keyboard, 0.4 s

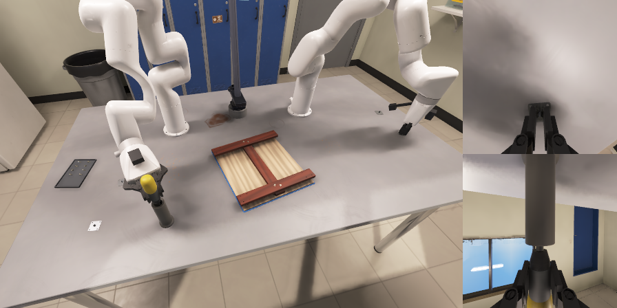R -235 498 351, 52 25 -81, 84 0 54, 29. L 800 630 778, 0 100 0, 66 0 75, 11. Camera 658, -1 71 71, 100 2 0

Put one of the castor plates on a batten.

R> d1 f15 x29 L> x11
